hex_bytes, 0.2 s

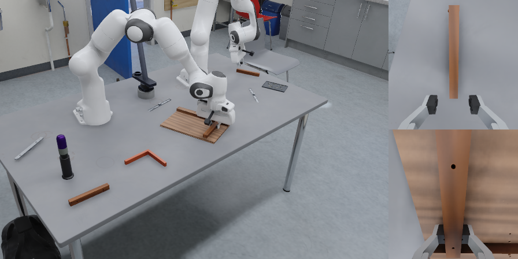R 145 958 1552, 0 100 -1, -89 1 46, 22. L 355 924 2310, 24 96 -10, -41 0 -91, 46. Camera 986, 2 54 84, 100 -4 0

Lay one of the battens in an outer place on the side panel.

7F57FB811800800800FFF8008008008008008006B6
